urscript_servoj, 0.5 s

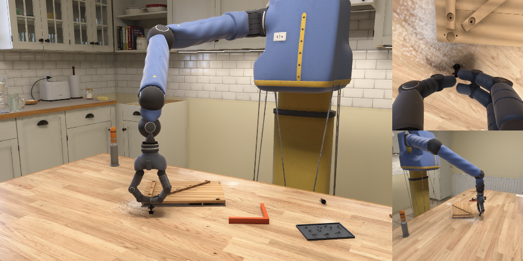R joints 81 23 -118 62 -51 6 11, 946 -214 47, 10 7 -99, -54 84 1, 0, tips 0 -14 159, 15 9 161, -15 8 159. Torso joints 878. Base. Camera 1841 537 523, -83 -53 -19, -53 85 0
servoj([1.4212, 0.4055, -2.0679, 1.0829, -0.8896, 0.1052, 0.1886])
rq_move(254)
set_thumb([0.000, -0.014, 0.159])
set_index([0.015, 0.009, 0.161])
set_middle([-0.015, 0.008, 0.159])
set_torso([0.878])
set_base([0.000, 0.000, 0.0000])

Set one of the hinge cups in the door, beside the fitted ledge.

servoj([1.4166, 0.4121, -2.0647, 1.0848, -0.8779, 0.1055, 0.1823])
rq_move(255)
set_thumb([0.000, -0.013, 0.158])
set_index([0.015, 0.006, 0.159])
set_middle([-0.015, 0.008, 0.160])
set_base([0.000, 0.000, -0.0007])
